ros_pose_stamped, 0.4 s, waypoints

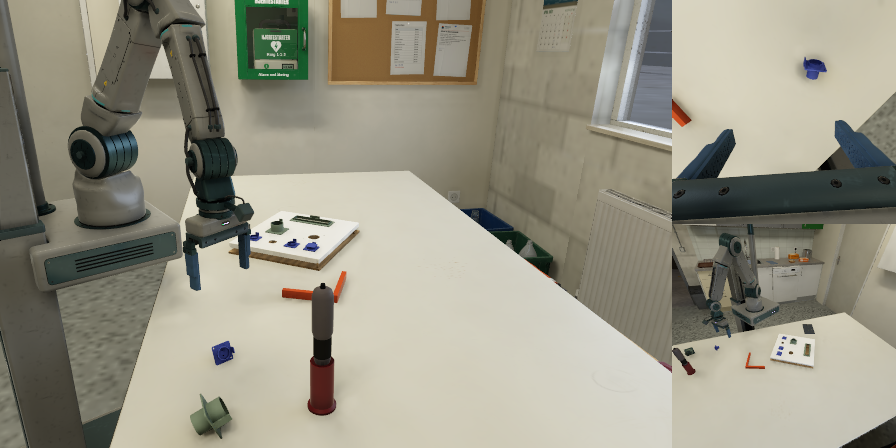R 146 -368 144, 0 0 -100, -97 -22 0, 110. Base. Camera -244 -1188 569, 60 72 -34, 78 -63 2
pose: {position: {x: 0.1457, y: -0.3676, z: 0.1437}, orientation: {x: -0.782, y: 0.623, z: -0.002, w: 0.001}}
gripper: {position: 0.1098}
base: {forward: 0.0000, left: 0.0000, turn_left: 0.000}

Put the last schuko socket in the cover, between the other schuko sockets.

pose: {position: {x: 0.1291, y: -0.3739, z: 0.1438}, orientation: {x: -0.768, y: 0.641, z: -0.001, w: 0.001}}
base: {forward: -0.0001, left: 0.0000, turn_left: 0.009}
